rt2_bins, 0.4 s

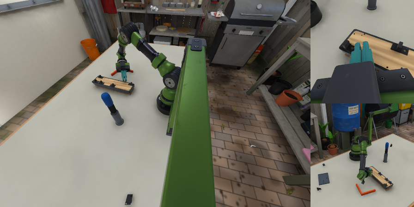R 341 -96 73, -39 84 -38, 88 46 12, 5. Camera -3 427 540, 14 -60 -78, -97 -23 0

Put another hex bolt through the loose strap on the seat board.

0 137 131 132 131 43 170 255
